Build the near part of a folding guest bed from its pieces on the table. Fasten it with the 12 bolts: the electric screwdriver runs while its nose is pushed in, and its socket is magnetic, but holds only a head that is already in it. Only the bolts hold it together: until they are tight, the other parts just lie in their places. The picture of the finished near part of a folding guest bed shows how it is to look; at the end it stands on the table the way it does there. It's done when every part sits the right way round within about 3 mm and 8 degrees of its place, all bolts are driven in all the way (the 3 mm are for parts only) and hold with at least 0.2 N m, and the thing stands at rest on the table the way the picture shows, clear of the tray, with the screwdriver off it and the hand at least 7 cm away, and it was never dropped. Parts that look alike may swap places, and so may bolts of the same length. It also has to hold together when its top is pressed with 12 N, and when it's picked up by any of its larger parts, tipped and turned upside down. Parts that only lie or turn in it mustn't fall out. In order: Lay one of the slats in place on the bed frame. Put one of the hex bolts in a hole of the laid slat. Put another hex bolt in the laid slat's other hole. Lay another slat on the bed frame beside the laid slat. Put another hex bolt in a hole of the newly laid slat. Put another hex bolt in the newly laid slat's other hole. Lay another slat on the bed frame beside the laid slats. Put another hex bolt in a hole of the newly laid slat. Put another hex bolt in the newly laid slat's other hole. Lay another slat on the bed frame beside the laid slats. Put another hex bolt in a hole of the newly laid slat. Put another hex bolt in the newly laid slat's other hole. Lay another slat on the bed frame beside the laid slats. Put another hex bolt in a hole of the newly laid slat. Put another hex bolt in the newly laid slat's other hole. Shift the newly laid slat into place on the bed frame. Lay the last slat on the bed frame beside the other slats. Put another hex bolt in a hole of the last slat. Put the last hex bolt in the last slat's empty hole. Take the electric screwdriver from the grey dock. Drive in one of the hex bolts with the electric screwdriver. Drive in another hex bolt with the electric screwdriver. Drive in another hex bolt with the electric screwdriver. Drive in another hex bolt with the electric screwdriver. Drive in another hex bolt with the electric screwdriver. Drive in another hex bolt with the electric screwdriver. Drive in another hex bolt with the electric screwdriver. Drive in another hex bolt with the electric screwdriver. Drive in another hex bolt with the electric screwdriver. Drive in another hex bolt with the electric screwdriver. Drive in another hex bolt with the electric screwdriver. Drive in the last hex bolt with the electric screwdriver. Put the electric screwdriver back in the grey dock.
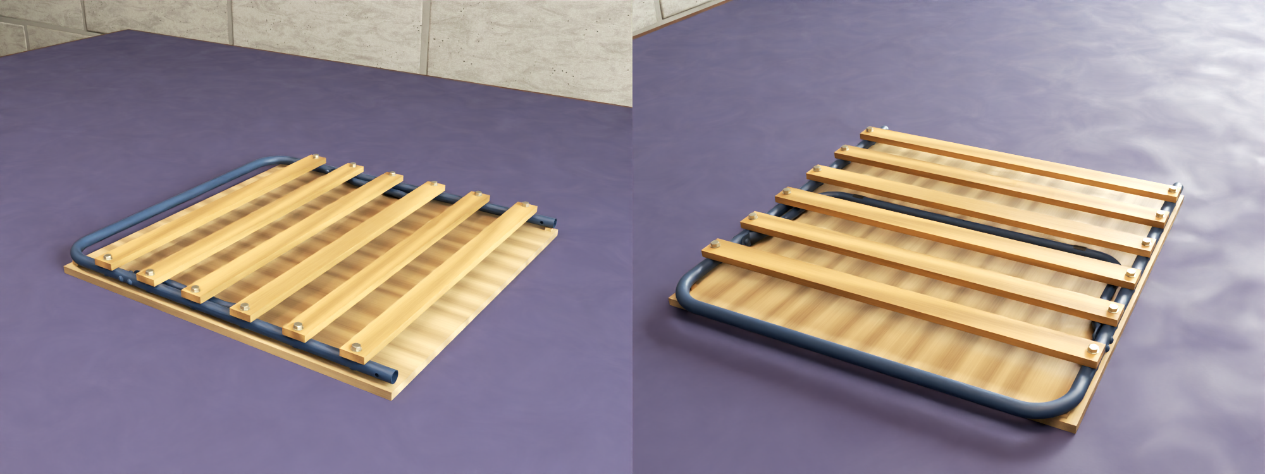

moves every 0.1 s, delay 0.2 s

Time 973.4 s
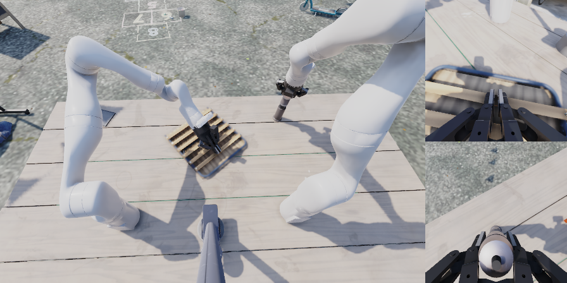C558 R587662411518590539589501455038e571535326 L505696355555566450438493422006e403592379

hold
hold
hold
hold
hold
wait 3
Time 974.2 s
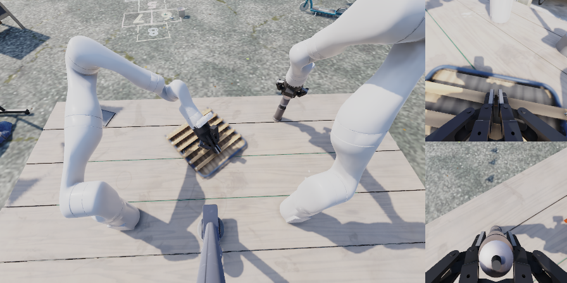C558 R587662411518590539589501455038e571535326 L505696355555566450438493422006e403592379

hold
hold
hold
hold
hold
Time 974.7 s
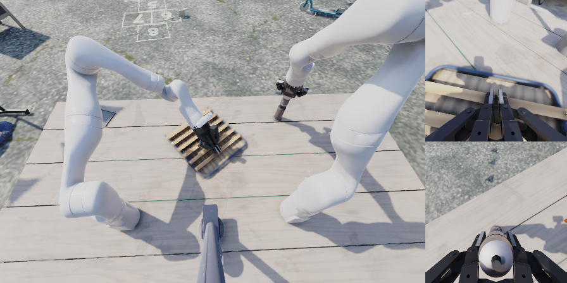C558 R587662411518590539589501455038e571535326 L505696355555566450438493422006e403592379

hold
hold
hold
hold
hold
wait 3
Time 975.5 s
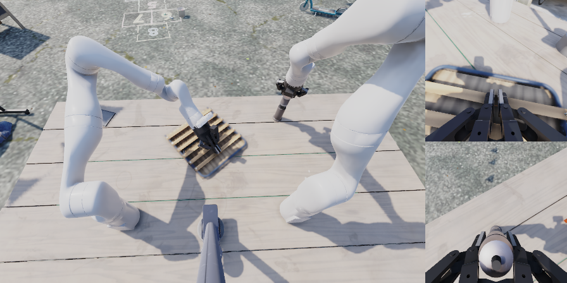C558 R587662411518590539589501455038e571535326 L505696355555566450438493422006e403592379

hold
hold
hold
hold
hold
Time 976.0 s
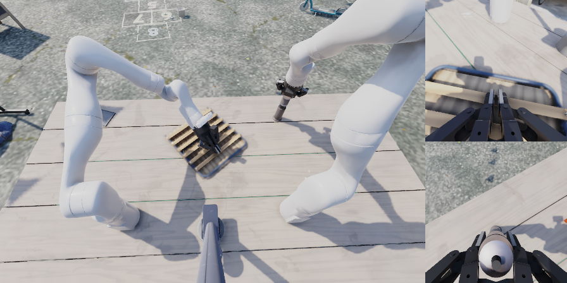C558 R587662411518590539589501455038e571535326 L505696355555566450438493422006e403592379

hold
hold
hold
hold
hold
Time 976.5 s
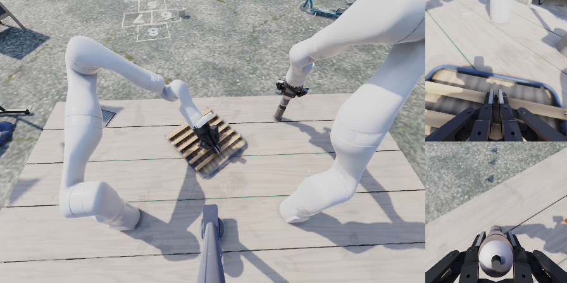C558 R587662411518590539589501455038e571535326 L505696355555566450438493422006e403592379

hold
hold
R500496500
R500490500
R500479500
R499466500
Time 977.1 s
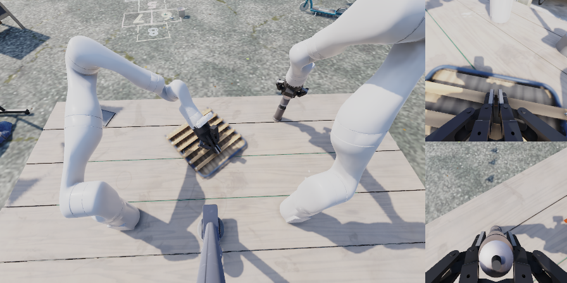C558 R587661411519590539589501455038e571534325 L505696355555566450438493422006e403592379

R499458500
R500454501
R499458500500499500500
R495464498500498500500
R486471493500495500500
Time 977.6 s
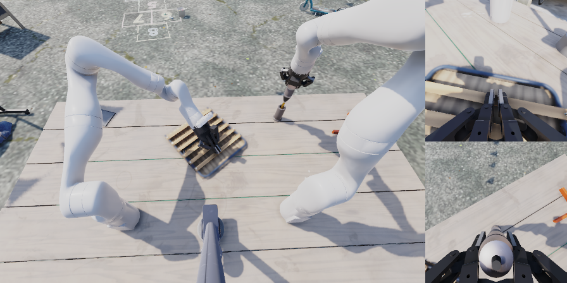C558 R587643411518590539589501455038e576531313 L505696355555566450438493422006e403592379

R474476487500489500500
R463482481501485500500
R457490476500483500500
R454496473500482500500
R454500473500481500500
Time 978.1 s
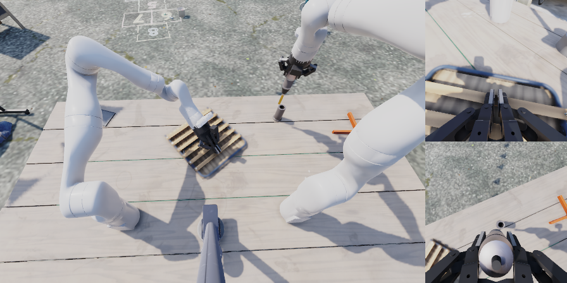C558 R575630405511590542596501471038e579529300 L505696355555566450438493422006e403592379

R454504474500481500500
R455507475499481500500
R457511476499482500500
R459516477500482501500
R461522478500484501500
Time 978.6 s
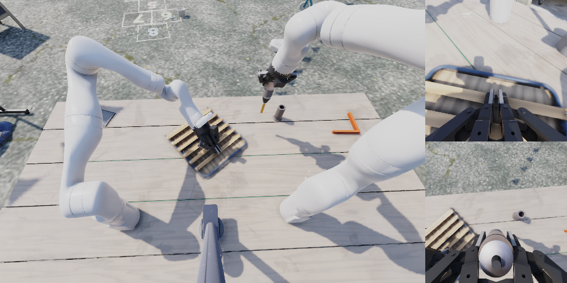C558 R552632391497590543600501505038e581528292 L505696355555566450438493422006e403592379

R465525480500486500500
R473528484499489500500
R484527490499493500500
R493522495500496501500
R498516498
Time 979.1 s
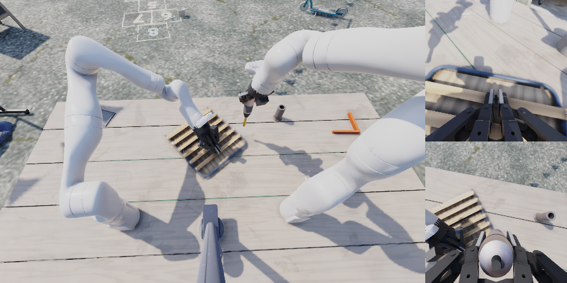C558 R535645381487590541596501529038e579528296 L505696355555566450438493422006e403592379

R500508500
hold
hold
R501499500
hold
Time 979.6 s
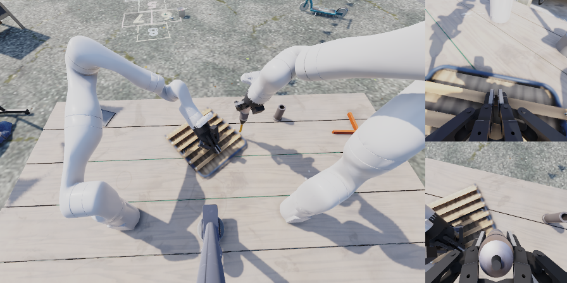C558 R533651380485590541595501532038e578529299 L505696355555566450438493422006e403592379

hold
hold
hold
hold
hold
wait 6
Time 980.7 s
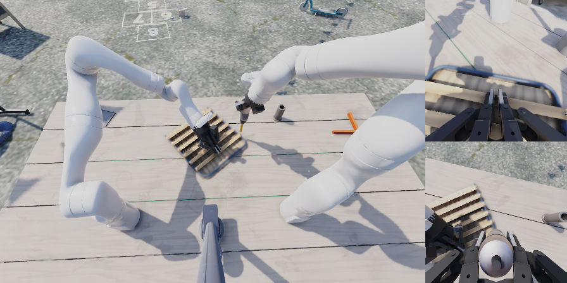C558 R534652380485590541595501531038e578529299 L505696355555566450438493422006e403592379

hold
hold
hold
hold
hold
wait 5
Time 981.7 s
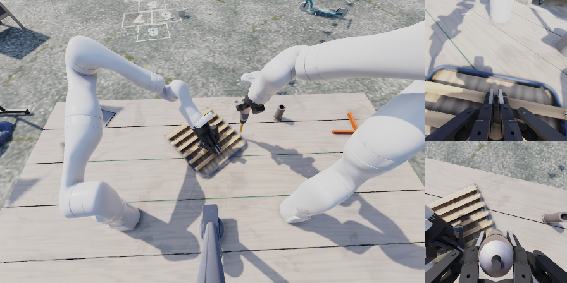C558 R534652380485590541595501531038e578529299 L505696355555566450438493422006e403592379

hold
hold
hold
hold
hold
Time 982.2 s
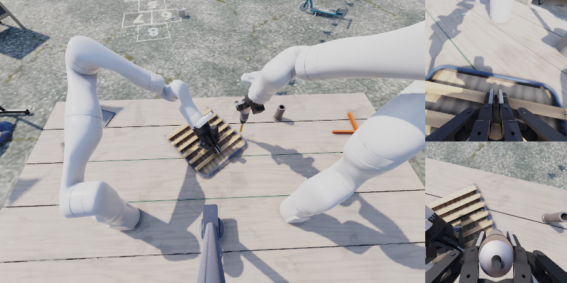C558 R534652380485590541595501531038e578529299 L505696355555566450438493422006e403592379

hold
hold
hold
hold
hold
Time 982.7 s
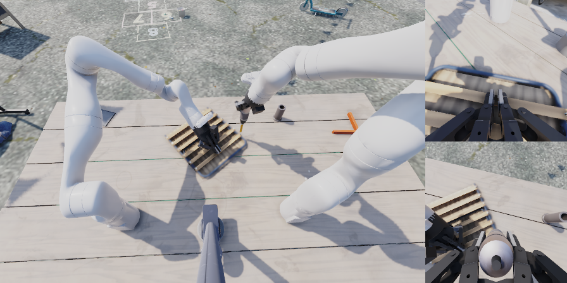C558 R534652380485590541595501531038e578529299 L505696355555566450438493422006e403592379

hold
hold
hold
hold
hold
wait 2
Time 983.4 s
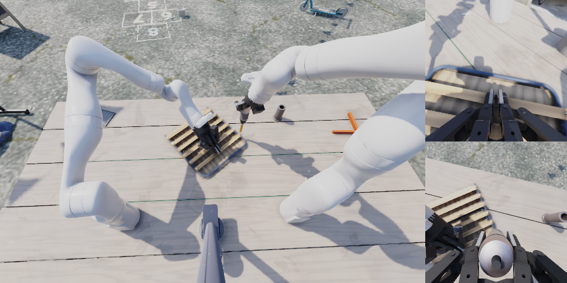C558 R534652380485590541595501531038e578529299 L505696355555566450438493422006e403592379

hold
hold
hold
R500500499
R501503498 L499506501
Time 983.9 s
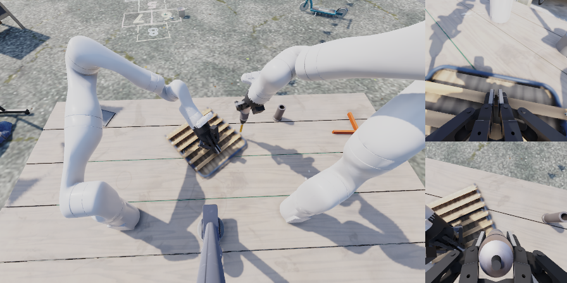C558 R534652380485590541595501531038e578529299 L505696355555566450438493422006e403592379

R501506497
R501507498
R500506499
R500505499
R499503501
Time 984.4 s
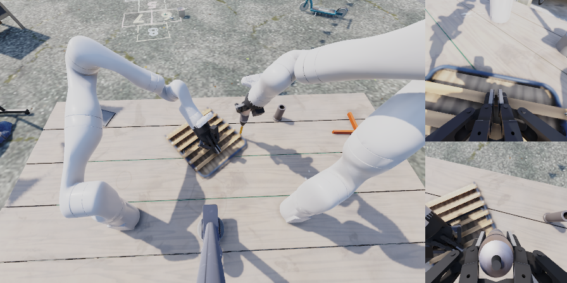C558 R534655379485590541595501531038e577529300 L505696355555566450438493422006e403592379

R499502501
R500501500
hold
R501500499
R501501499
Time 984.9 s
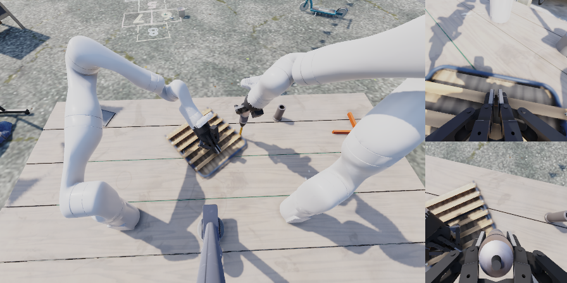C558 R534656380485590541595501531038e576529301 L505696355555566450438493422006e403592379

R502501499499500499500
R502502499
R502504499
hold
R501504499
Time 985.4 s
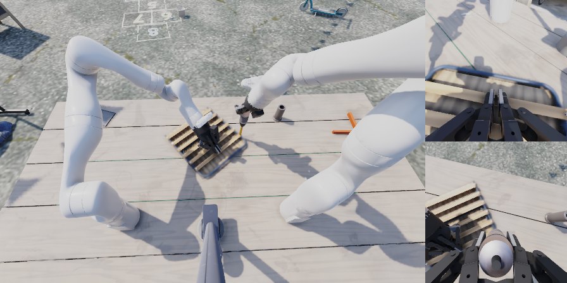C558 R534656380485590541595502532038e576529302 L505696355555566450438493422006e403592379

R500504499
R500503499
R500500499
R500498499
R500498499
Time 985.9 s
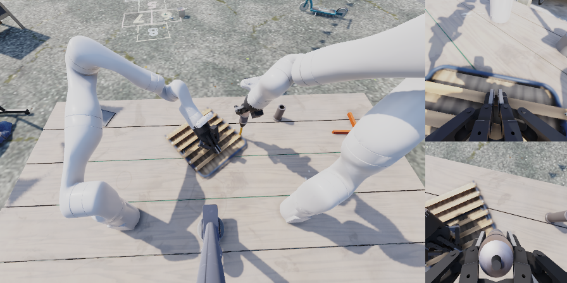C558 R534657380485590541595501532038e576529302 L505696355555566450438493422006e403592379

L500506501
R499499500 L500504501
L501502501
R499499499 L501500501
R499499498 L501499500
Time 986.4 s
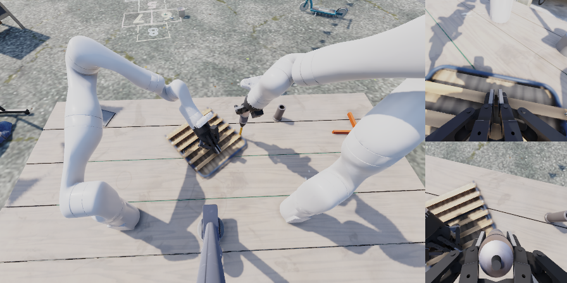C558 R534656380486590541595501531038e576529302 L505696355555566450438493422006e403592379

R501500498
R502500500
R501501502 L500499500
R499501502
R498501501
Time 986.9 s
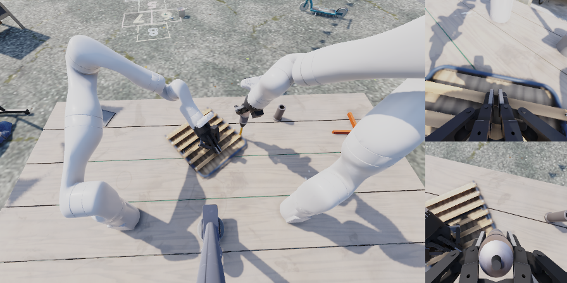C558 R534656380485590541595501532038e576529302 L505696355555567450438493422007e403591379

R497501499
R499501497
R500501497
R502501498
R502501500
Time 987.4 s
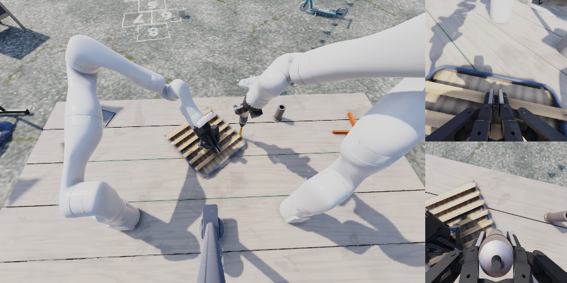C558 R533656379486590542595500532038e576529302 L505696355555567450438493422007e403591379

R502501502
R499501502
R497501501
R497500499
R499500499
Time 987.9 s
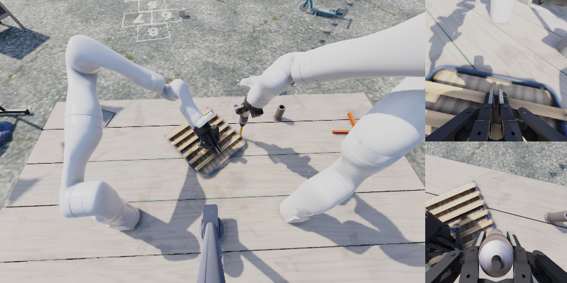C558 R533656380486590541595501531038e575529303 L505696355555567450438493422007e403591379

R501500499
hold
hold
hold
hold
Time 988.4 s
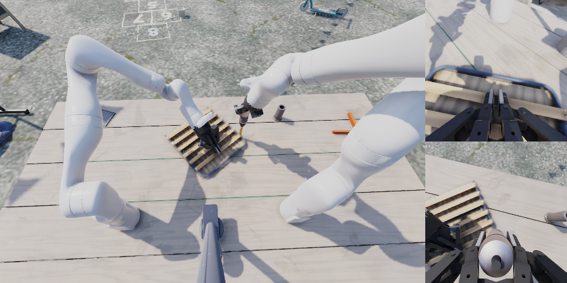C558 R533656380486590541595501532038e576529302 L505696355555567450438493422007e403591379

hold
hold
hold
hold
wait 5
R500502500
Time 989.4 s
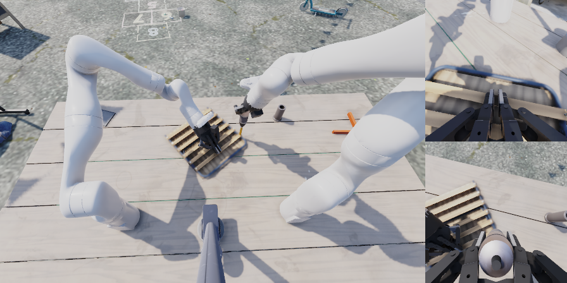C558 R533656380486590541595501532038e576529302 L505696355555567450438493422007e403591379

R500503500
R500505500
R500505500
R500505499
R500505499
hold
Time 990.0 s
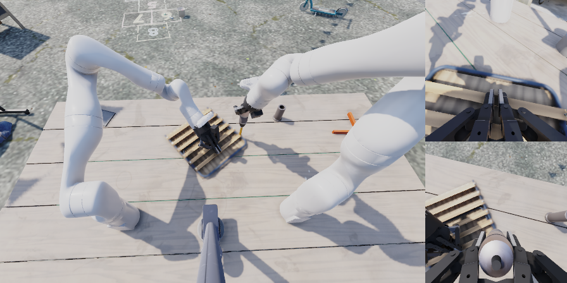C558 R533657380486590541595501531038e575529303 L505696355555567450438493422007e403591379

hold
hold
hold
hold
R500505500
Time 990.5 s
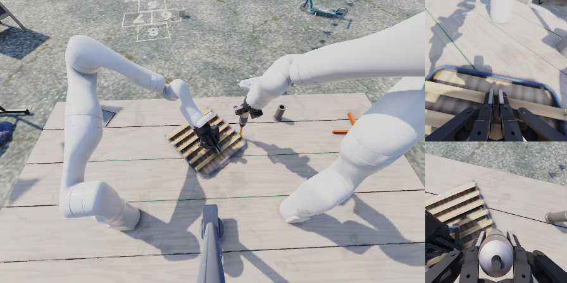C558 R533657380486590541595501532038e575529303 L505696355555567450438493422007e403591379

hold
hold
R501504499
hold
L500502500
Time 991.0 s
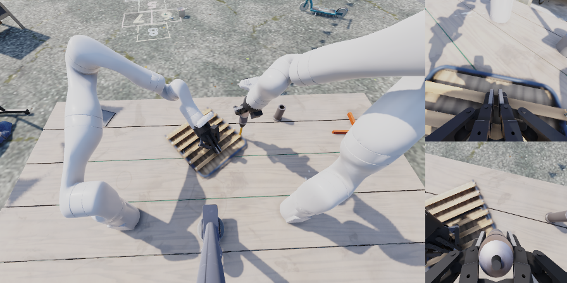C558 R533658380486590541595501532038e575529303 L505696355555567450438493422007e403591379

R500505500 L500504501
Re494501503 L499505501
L499506500
R500505499 L499507500
hold
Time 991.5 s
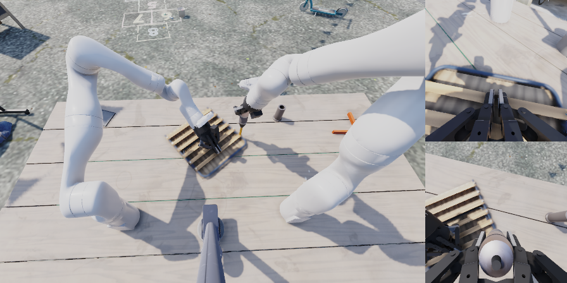C558 R533658380486590541595501532038e574529303 L505696355555566450438493422006e403592379

hold
R501505499
hold
R501505499
hold
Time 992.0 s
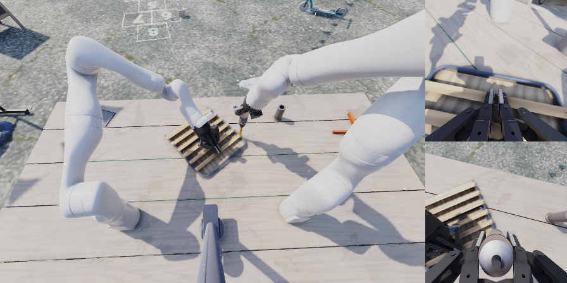C558 R533658380486590541595501532038e574529303 L505696355556566450438493422006e403592379

hold
R500505499
hold
hold
hold
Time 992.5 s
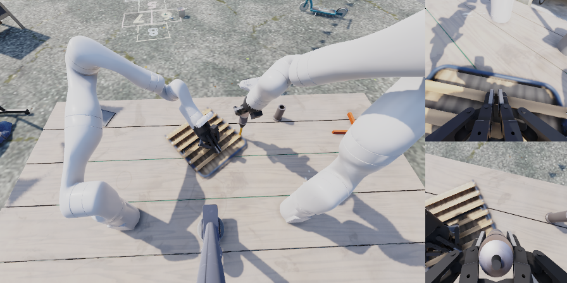C558 R533658380486590541595500532038e574529303 L505696356556566450438493422007e403592379

hold
R501505499
hold
hold
hold
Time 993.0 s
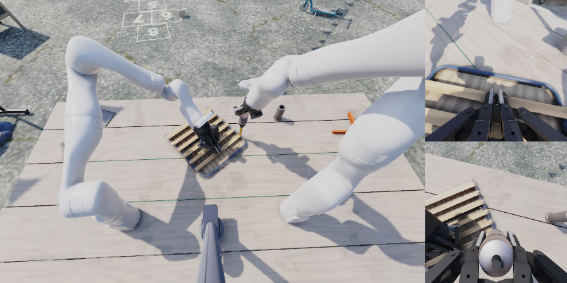C558 R533658380486590541595501532038e574529303 L505696356556566450438493422007e403592379

hold
hold
hold
hold
hold
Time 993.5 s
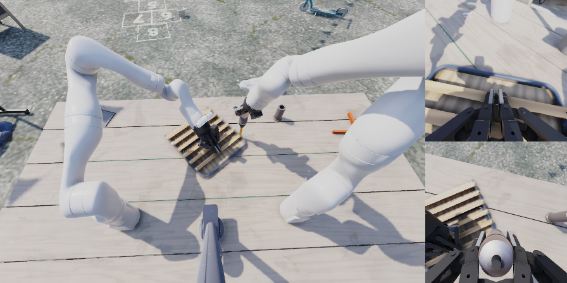C558 R533658380486590541595501532038e574529303 L505696356556567450438493422007e403592379

hold
hold
hold
hold
hold
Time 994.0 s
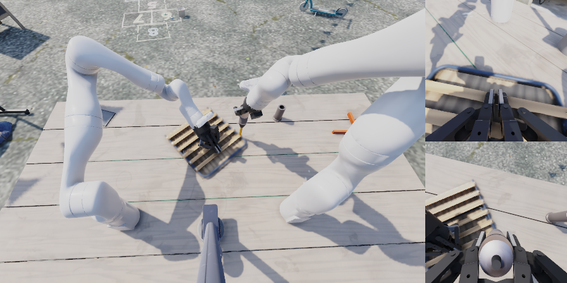C558 R533658380486590541595501532038e574529303 L505696356556566450438494422007e403592379

hold
hold
hold
hold
hold
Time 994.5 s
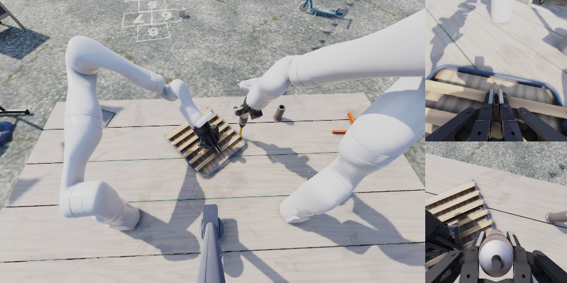C558 R533658380486590541595501532038e574529303 L505696356556566450438494422007e403592379

hold
hold
hold
hold
hold
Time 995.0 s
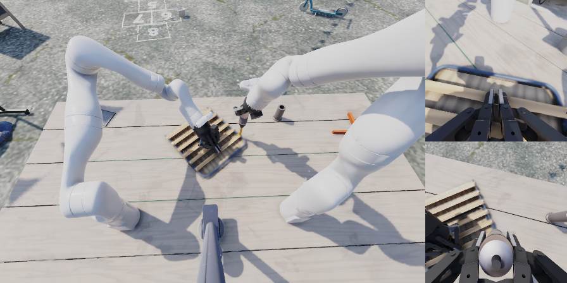C558 R533658380486590541595501532038e574529303 L505696356556567450438494422007e403592379

hold
hold
hold
hold
hold
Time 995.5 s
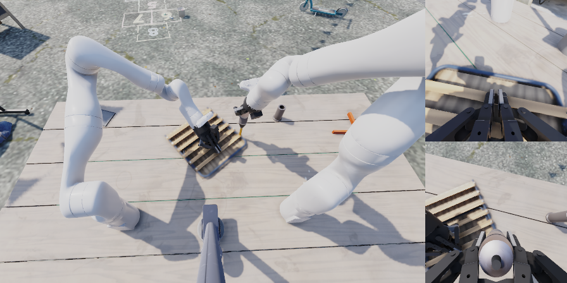C558 R533658380486590541595501532038e574529303 L505696356556567450438494422007e403592379

hold
hold
hold
hold
hold
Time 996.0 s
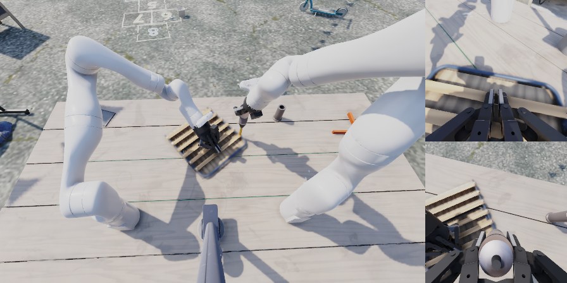C558 R533658380486590541595501532038e574529303 L505696356556567450438494422007e403592379

hold
hold
hold
hold
hold
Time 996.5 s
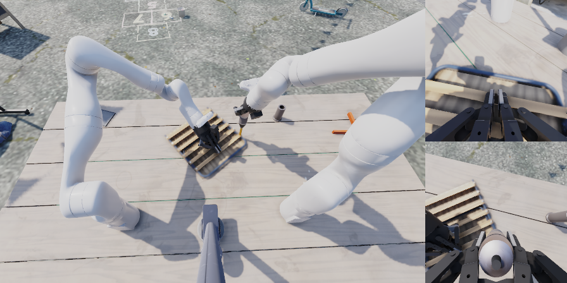C558 R533658380486590541595501532038e574529303 L505696356556567450438494422007e403592379

hold
hold
hold
hold
hold
hold
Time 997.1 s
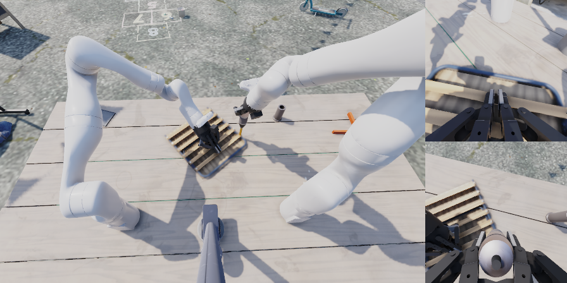C558 R533658380486590541595501532038e574529303 L505696356556567450438494422007e403592379

hold
hold
hold
hold
hold
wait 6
